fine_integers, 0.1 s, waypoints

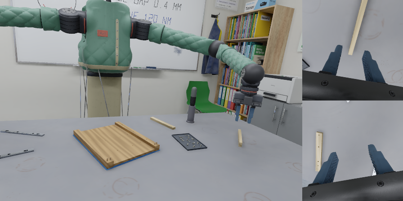R 602 -572 174, 0 0 -100, 75 66 0, 59. L 836 524 113, -1 -1 -100, 67 74 -1, 40. Camera 1452 -152 362, -91 33 -23, 33 94 7
60162,-57168,17350,-12871,-28642,-24,5901,83568,52421,11302,-11221,-29265,131,4007

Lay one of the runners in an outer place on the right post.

57695,-61676,15393,-13976,-28112,-30,5301,83802,52672,10170,-11390,-29233,13,4007
